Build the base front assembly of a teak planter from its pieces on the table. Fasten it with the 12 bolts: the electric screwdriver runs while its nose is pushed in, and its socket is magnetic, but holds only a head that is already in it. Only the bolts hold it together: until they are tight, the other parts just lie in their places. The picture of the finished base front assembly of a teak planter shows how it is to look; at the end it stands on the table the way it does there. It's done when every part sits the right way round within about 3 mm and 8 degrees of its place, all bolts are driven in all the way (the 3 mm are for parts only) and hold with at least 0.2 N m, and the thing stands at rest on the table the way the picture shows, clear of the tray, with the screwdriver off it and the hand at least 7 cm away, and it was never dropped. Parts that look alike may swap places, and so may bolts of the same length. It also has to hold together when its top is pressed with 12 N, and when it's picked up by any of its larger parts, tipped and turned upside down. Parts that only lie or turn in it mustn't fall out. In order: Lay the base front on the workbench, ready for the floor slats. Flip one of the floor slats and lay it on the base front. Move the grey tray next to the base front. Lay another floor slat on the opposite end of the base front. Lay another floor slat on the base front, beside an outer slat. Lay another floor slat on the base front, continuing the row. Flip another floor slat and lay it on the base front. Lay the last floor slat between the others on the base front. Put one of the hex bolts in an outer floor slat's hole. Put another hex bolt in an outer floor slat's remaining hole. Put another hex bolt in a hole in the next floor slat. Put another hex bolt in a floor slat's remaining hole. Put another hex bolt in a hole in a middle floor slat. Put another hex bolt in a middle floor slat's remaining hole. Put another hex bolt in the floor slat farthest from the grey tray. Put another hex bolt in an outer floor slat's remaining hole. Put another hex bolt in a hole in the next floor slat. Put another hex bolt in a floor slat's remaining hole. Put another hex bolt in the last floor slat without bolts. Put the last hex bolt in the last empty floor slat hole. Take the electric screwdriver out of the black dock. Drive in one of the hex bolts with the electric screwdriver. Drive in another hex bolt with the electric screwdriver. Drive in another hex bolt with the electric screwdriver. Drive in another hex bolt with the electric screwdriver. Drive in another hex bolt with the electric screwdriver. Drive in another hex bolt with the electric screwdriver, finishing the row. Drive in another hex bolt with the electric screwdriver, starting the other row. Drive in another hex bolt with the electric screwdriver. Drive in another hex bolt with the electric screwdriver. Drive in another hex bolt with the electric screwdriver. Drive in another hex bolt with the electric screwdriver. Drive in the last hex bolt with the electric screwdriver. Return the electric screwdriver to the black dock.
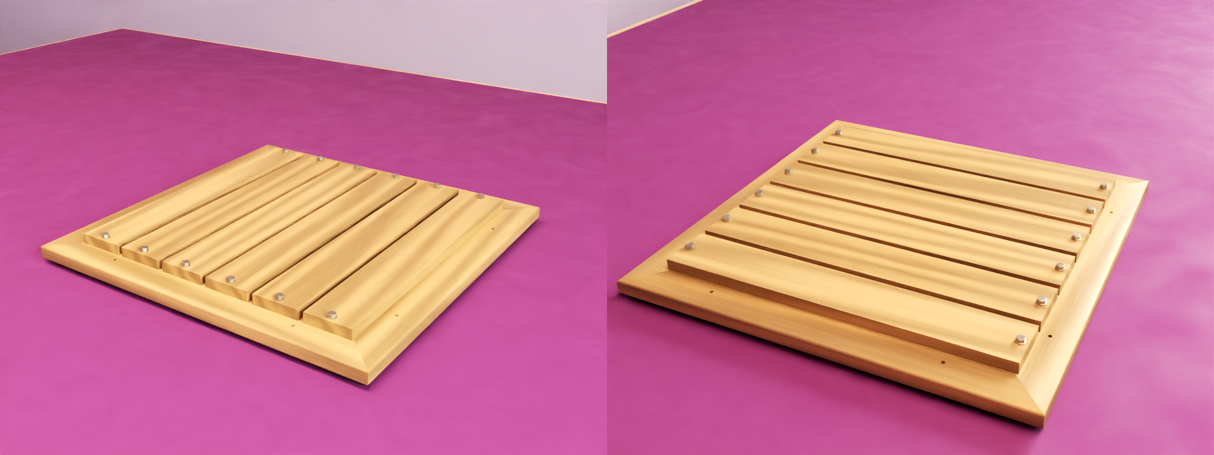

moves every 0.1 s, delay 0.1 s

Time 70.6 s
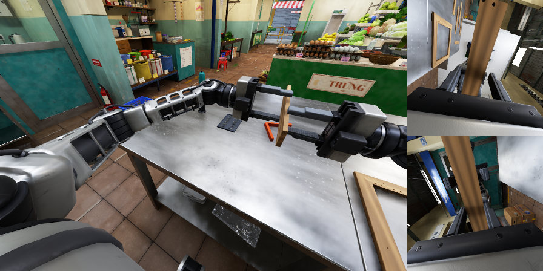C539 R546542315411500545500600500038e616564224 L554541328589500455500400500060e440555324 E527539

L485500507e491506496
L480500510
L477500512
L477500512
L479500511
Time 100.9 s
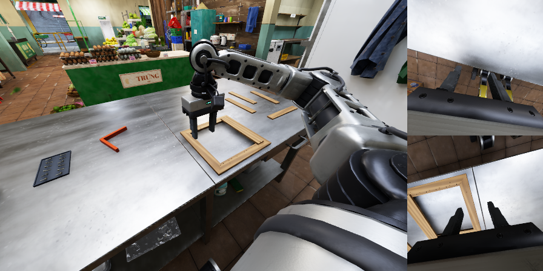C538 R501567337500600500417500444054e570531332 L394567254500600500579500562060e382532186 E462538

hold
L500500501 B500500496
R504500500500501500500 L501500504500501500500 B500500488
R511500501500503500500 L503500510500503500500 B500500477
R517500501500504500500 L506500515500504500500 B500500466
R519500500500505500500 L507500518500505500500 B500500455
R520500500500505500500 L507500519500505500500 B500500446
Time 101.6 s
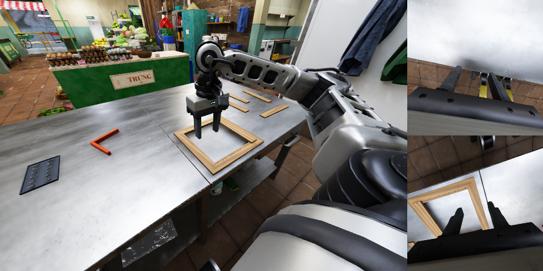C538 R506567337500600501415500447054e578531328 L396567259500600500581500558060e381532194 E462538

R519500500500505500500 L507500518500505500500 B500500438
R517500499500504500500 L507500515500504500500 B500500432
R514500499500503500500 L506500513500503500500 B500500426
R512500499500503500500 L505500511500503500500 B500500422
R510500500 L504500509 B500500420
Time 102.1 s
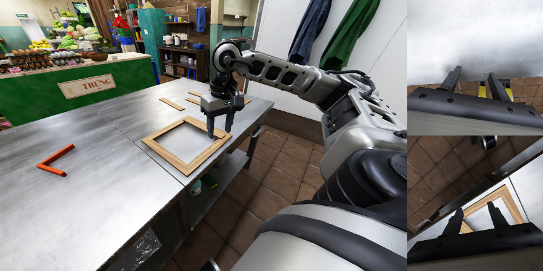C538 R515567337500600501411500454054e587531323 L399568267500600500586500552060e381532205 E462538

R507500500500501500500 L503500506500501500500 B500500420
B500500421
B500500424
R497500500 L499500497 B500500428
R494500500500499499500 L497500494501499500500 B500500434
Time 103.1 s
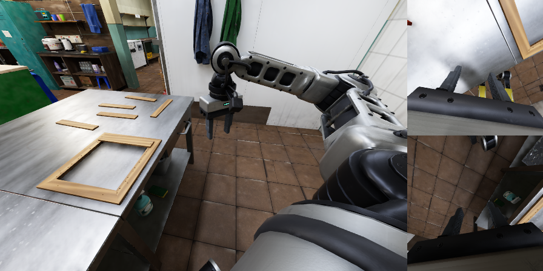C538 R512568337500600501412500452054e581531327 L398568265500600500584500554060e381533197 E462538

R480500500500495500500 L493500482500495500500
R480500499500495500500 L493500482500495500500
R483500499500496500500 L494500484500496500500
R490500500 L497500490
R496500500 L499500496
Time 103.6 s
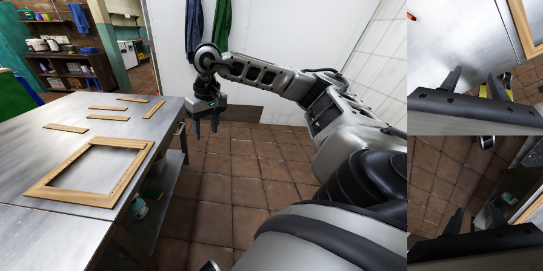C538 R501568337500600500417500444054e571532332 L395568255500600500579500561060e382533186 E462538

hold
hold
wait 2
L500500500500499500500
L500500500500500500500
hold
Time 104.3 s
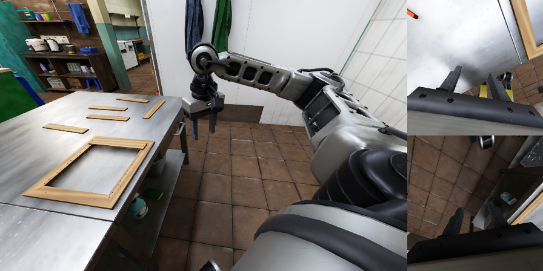C538 R501568337500600500417500444054e571532332 L394568254500600500579500561060e382533186 E462538

E511499
E533498
E563497
E595495
E623494
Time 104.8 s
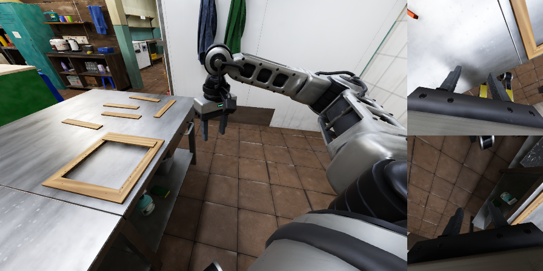C537 R513568336500600500411500454054e582532324 L398568266500600500586500552060e378533199 E469538

E645492
E657492
E661491
E654492
E639492
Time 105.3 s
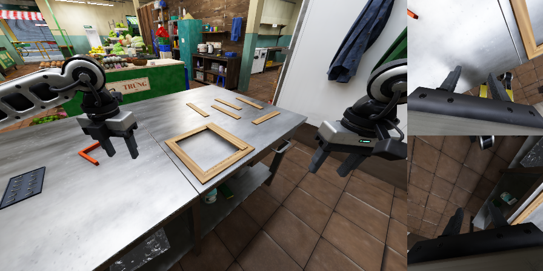C535 R584569299500600500403500526054e626533243 L452569325500600500598500480060e392534290 E511535

E615494
E584495
E550497
hold
hold
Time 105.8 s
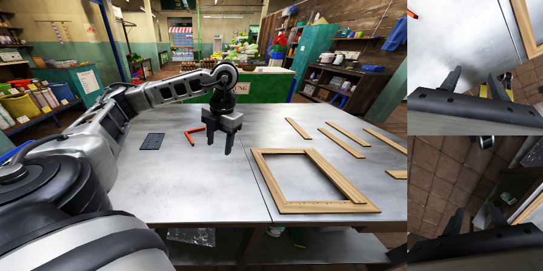C533 R611570240500600500434500575054e615533170 L515570335500600500570500429060e446535339 E545533

hold
hold
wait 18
L499500500500500500540
L497501503500499500540
L492502507500498500539
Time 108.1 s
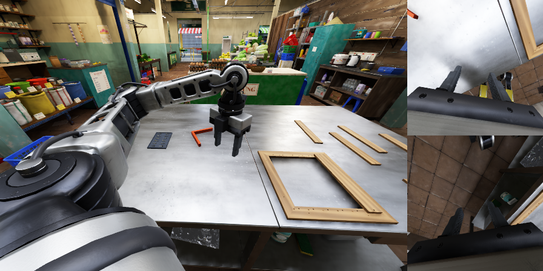C533 R611570237500600500437500577054e613533167 L519570335500600500568500427071e449535341 E547533

L483504515500495500500
L473506523500492500500
L465508530500490500500
L461509533500488500500
L460509534500488500500
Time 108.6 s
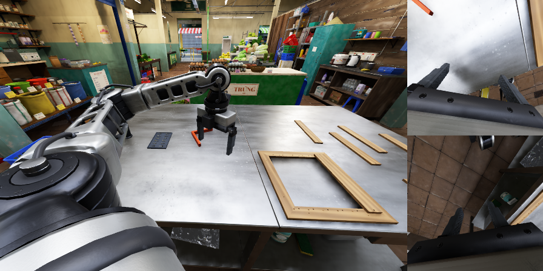C533 R611570237500600500437500577054e613533167 L508573344500600500576500435110e438536338 E547533

L460509534500488500500
L460510534500488500500
L461511534501488500500
L461510533501489501500
L460509533500489501500
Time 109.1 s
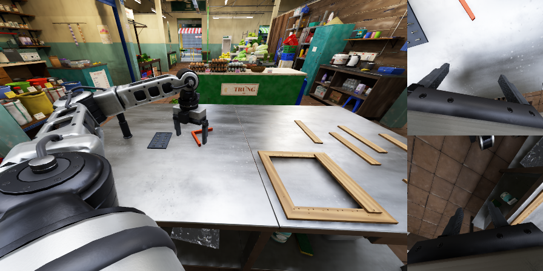C533 R611570237500600500437500577054e613533167 L486578362501600500588499453110e423535330 E547533

L460509534500488500500
L460510534501488500500
L460510534501488500500
L461510534500488500500
L461510533500488500500
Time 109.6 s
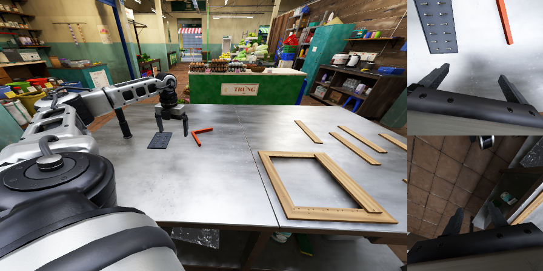C533 R611570237500600500437500577054e613533167 L465583380501600500596499473110e418534326 E547533

L462510533501489501500
L464509531501490501500
L470508527500491500500
L480506518500493500500
L489503511
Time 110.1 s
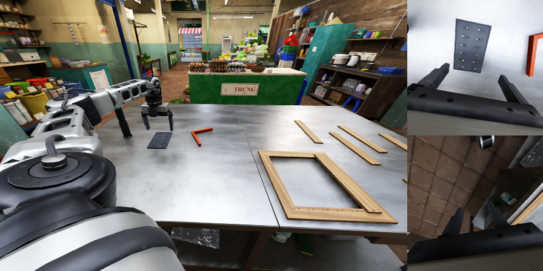C533 R611570237500600500437500577054e613533167 L444589398501600499600499495110e423536329 E547533

L496500505501499501500
hold
L501500500
hold
hold
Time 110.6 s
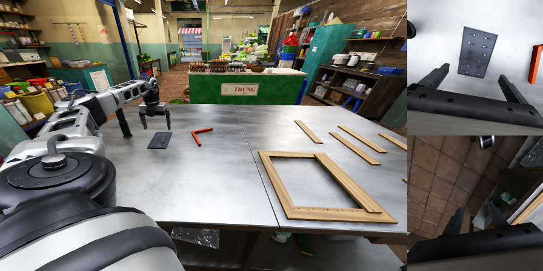C533 R611570237500600500437500577054e613533167 L442589400500600500600500496110e423537330 E547533

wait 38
L500503501
L500508503
L499517505
L499525506
L499529506500499500500
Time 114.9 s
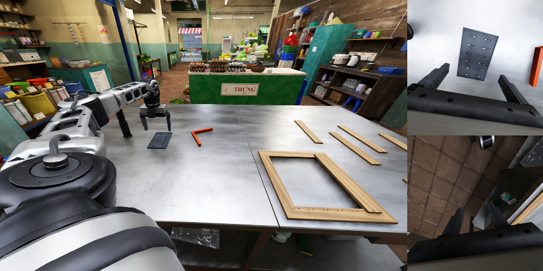C533 R611570237500600500437500577054e613533167 L442594401500600500600500496110e426538331 E547533

L499527506e509504505
L500518505
L500509503
L500504501
hold
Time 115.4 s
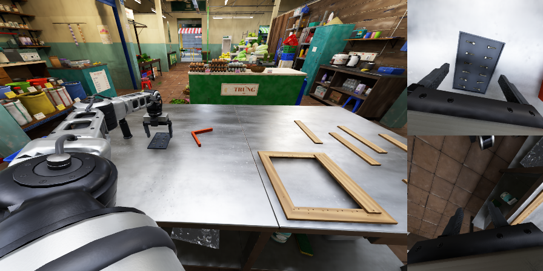C533 R611570237500600500437500577054e613534167 L442605403500600500600500497110e429540333 E547533

hold
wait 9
L500501500
L500502500
L500505500
L500508500
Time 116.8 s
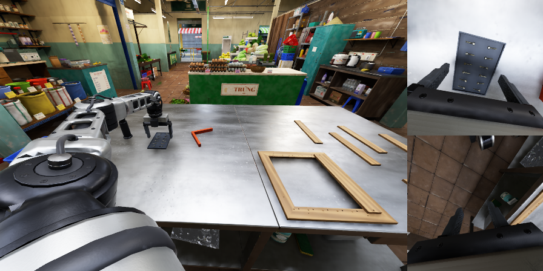C533 R611570237500600500437500577054e613534167 L442605403500600500600500497110e429540333 E547533

L500509500
L500509500
L500507500
L500505500
hold
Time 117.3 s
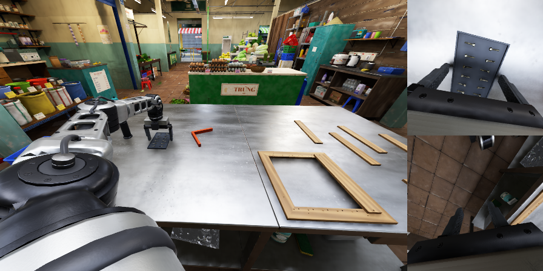C533 R611570237500600500437500577054e613534167 L442610403500600500600500497110e430542333 E547533

hold
L500500500500500500460
L500500500500500500460
L500500500500500500460
L500500500500500500490
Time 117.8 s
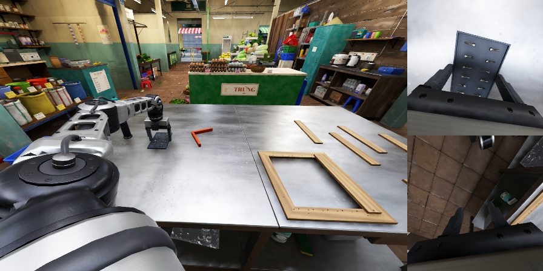C533 R611570237500600500437500577054e613534167 L442610403500600500600500497096e430542333 E547533

L500500500500500500490
L500500500500500500490
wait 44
E499501
E484502
E456505
E421509
E393513
E378515
E380514
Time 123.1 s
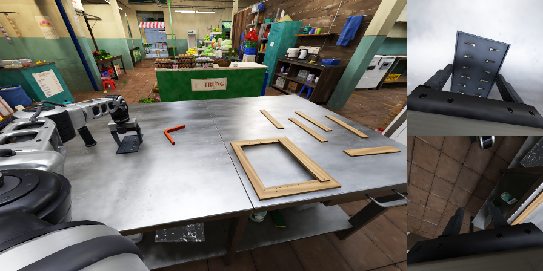C535 R602569272500600500415500552054e626533207 L387609375500600500595500530096e399541305 E528536

E400512
E434508
hold
hold
hold
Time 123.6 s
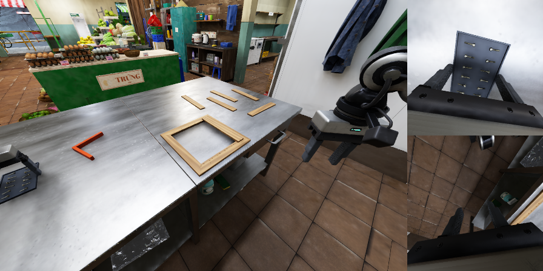C538 R574568310500600500401500513054e623531260 L336608315500600500575500567096e375540256 E503539

hold
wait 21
L500499500
L500497500
L500494500
L500486500
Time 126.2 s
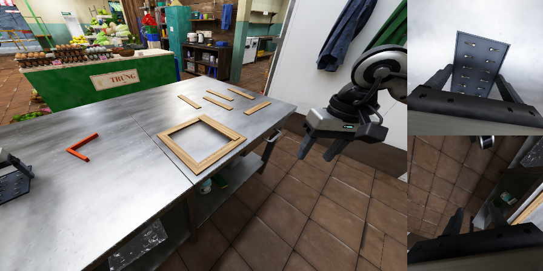C539 R573568311500600500401500512054e623531261 L336607314500600500574500567096e375539255 E503539

L500477500
L500469500
L502469500
L508474501
L516480502
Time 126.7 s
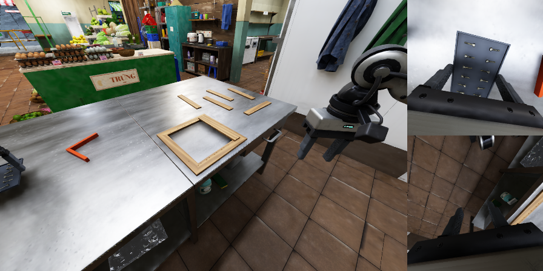C539 R573568311500600500401500512054e623531261 L336596314500600500574500567096e375537253 E503539

L529486504
L539491505
L545495506
L546497505
L547497506
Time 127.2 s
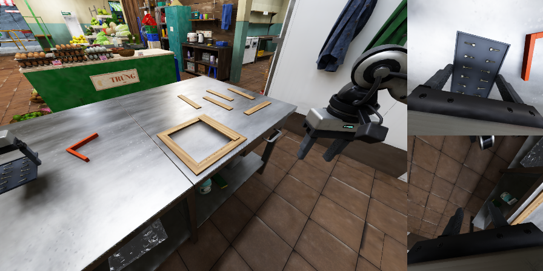C539 R573568311500600500401500512054e623531261 L354592316500600500574500567096e373534247 E503539

L547496506
L547496507
L547496506
L547495506
L547495506
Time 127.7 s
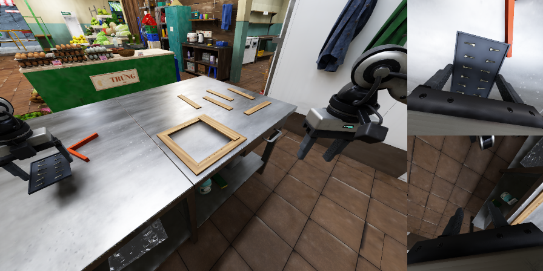C539 R573568311500600500401500512054e623531261 L381591320500600500574500567096e373535248 E503539

L546496506
L546496506500501500500e505501516
Re500501500 L546496506
L547496506e507503521
L547497506
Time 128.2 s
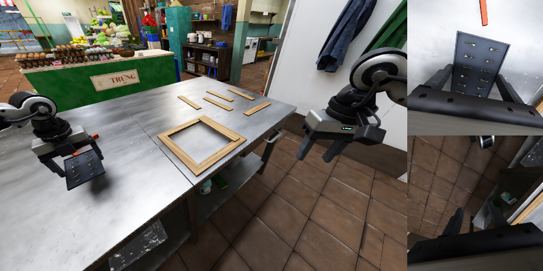C538 R573569311500600501401500512054e623531261 L403592323500600499574501567096e375537255 E503539

L547495506
L547496505
L547496506e514502527
L547496506501501499500
L546495507
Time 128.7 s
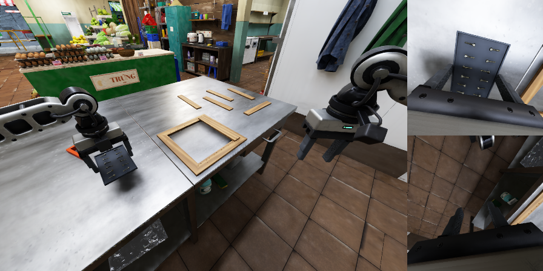C539 R573568310500600500401500512054e623532261 L431591326500600500575500567096e383539272 E503539

L546495507
L544497506
L537503505
L528509504
L516518502
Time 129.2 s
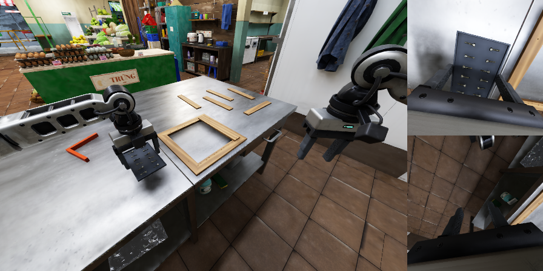C539 R573568311500600500401500512054e623532261 L451593329500600500575500566096e395543285 E503539

L507523500
L500523500
L500520500
L500514500
L500508499
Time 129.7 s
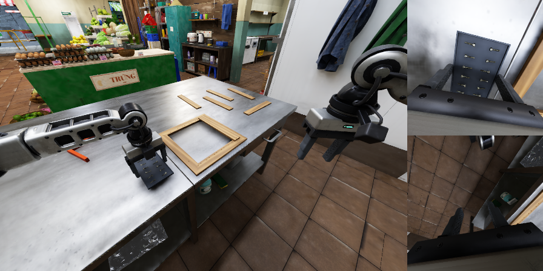C539 R573568311500600500401500512054e623532261 L453605330500600500575500566096e396548285 E503539

L500503500
hold
hold
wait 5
L500498499
L500499499
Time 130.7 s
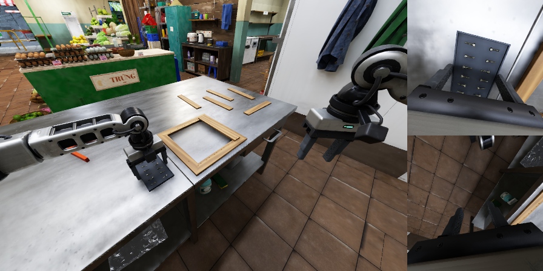C539 R573568311500600500401500512054e623532261 L453607330500600500575500566096e396548285 E503539

L500500500
L500501500
L500501500
L500497500
hold
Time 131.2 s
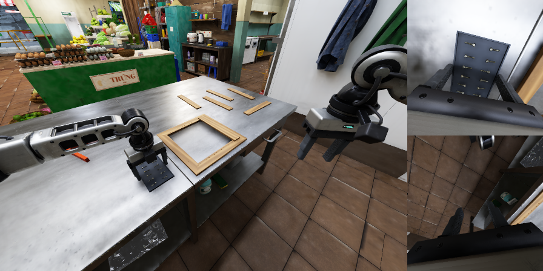C539 R573568311500600500401500512054e623532261 L453608330500600500575500566096e396549285 E503539

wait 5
L500500500500500500514
hold
hold
hold
hold
L500500499
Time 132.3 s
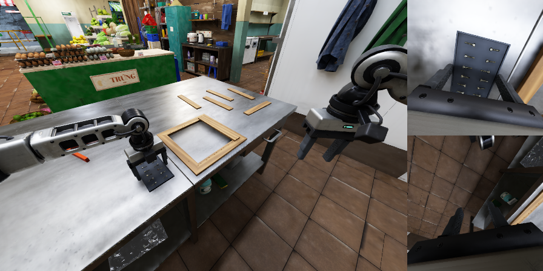C538 R573568311500600501401500512054e623532261 L453607330500600500575500566110e396549285 E503539

hold
hold
hold
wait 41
L500498500
L500496500
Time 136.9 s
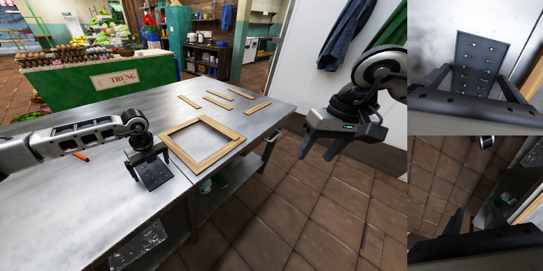C538 R573568311500600500401500512054e623532261 L453607330500600500575500566110e396549285 E503539

L500490500
L500481500
L499473499
L497469497
L493466494
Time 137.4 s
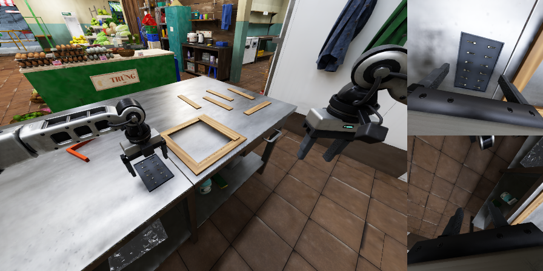C538 R573568311500600500401500512054e623532261 L452596329500600500575500566110e395545285 E503539

L487464489
L481463484
L478461481499500500500
L478462482
L480466483
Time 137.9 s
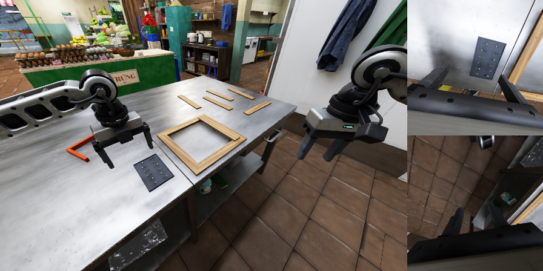C538 R573568311500600500401500512054e623532261 L444578322501600500575500566110e389538279 E503539

L485474487
L491483492
L496492496
hold
hold
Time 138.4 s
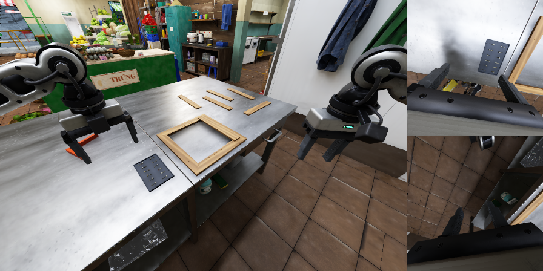C538 R573568311500600500401500512054e623532261 L438568317500600500575500566110e384534274 E503539

L500500500
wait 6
B500500497
R503500498500501500500 L503500502500501500500 B500500489
R508500494500502500500 L509500505500503500500 B500500478
R513500490500504500500 L514500508500504501500 B500500466
R515500487500505500500 L517500510500504501500 B500500455
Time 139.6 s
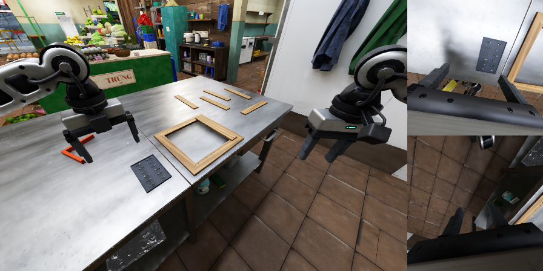C538 R575568310500600501401500513054e624532260 L440568318501600499576500565110e385534275 E503539

R515500486500505500500 L518500510500505500500 B500500446
R514500487500505500500 L517500508500505500500 B500500439
R513500489500504500500 L515499507500504500500 B500500432
R511500490500503500500 L513499507501503500500 B500500426
R509500491500503500500 L511500506501503500500 B500500422
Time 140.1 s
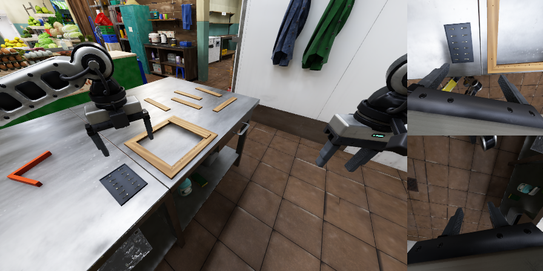C538 R583568302500600501403500522054e629532244 L449568323500600499581501558110e395534288 E503539

R507500493 L509500504500503500500 B500500421
R504500495499501500500 L506500502 B500500421
R502500498499501500500 L503500501 B500500422
R500500500 L500500500 B500500424
R498500502500499500500 L497500499 B500500429
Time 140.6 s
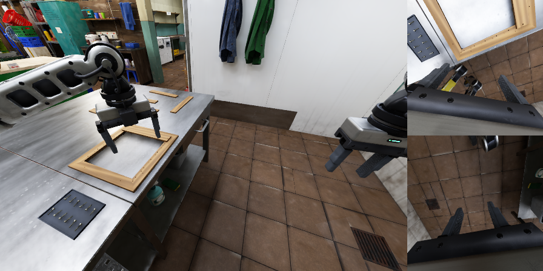C538 R585568300500600500403500526054e630532242 L453568325500600499583501555110e397534290 E503539

R496500504 L494500497500499500500 B500500435
R493500507500498500500 L491500496500497500500 B500500443
R491500509500497500500 L489500495500496500500 B500500452
R489500511500496500500 L486500493500496499500 B500500461
R487500512500496500500 L484500492500496499500e486497485 B500500472
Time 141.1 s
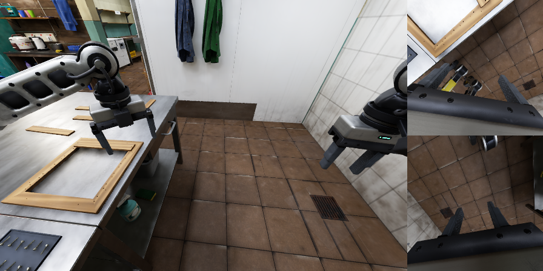C538 R582568303500600500402500522054e628532249 L448568323500600499581501559110e392534284 E503539

R485500512500495500500 L483500491500496500500 B500500483
R484500513500495500500 L482500490500495500500
R485500513500495499500 L483501490500495500500 B504500500
R488500510 L487500493500496500500 B510500502
R493500507500498500500 L492501497 B518500501
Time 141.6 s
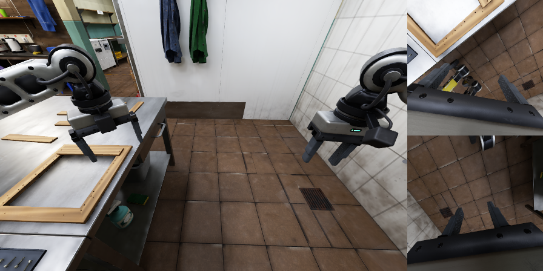C538 R574569310501600500401501513054e623533262 L440569318500600500576500565110e385534276 E503539

L497501499 B524500501
R499500501 B530500501
L499500500 B536500501
R499501501 L499500500 B542500502
L499500500 B547500503
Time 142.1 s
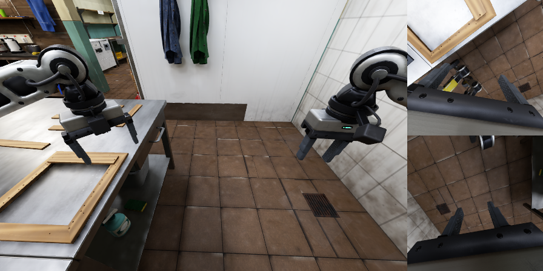C538 R573569311500600500401500512054e623533262 L438569317500600499575500566110e384534274 E503539

R499500501 L499500500500499500500 B552500503
B557500502
B561500503
R500500501500499500500 B564500503
B567500503
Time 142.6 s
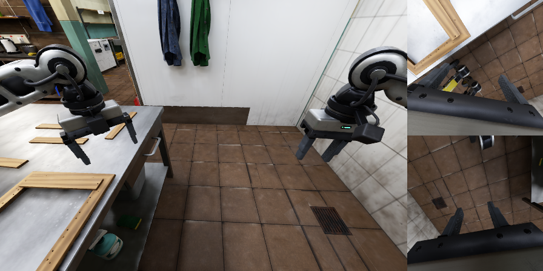C538 R573569311500600500401500512054e622533266 L438569317500600499575500567110e384534277 E503539

L500500499 B570501503
B572501504
R499501501 L499501500 B574500504
B574500504
R501501500 B574500504
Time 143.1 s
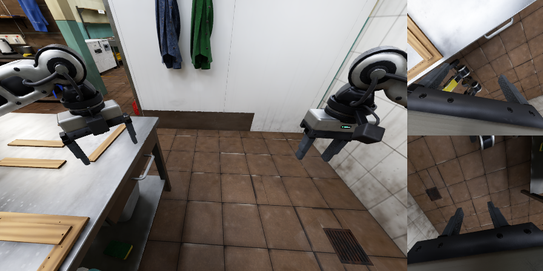C538 R572569311500600500401500511054e622533267 L438569317500600499575500567110e384534277 E503539

B574500504
B573500503
R500500500 B571500503
B569501503
B566501504
